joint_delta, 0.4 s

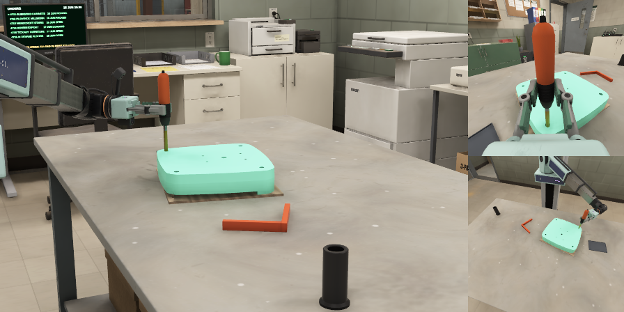R joints -57 72 145 145 -88 -98 -72, 612 441 178, 75 -66 0, -66 -75 0, 29. Torso joints 675. Base. Camera 43 -1250 473, 40 88 -23, 91 -42 -1

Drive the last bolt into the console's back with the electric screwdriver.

R500496501501500501504490
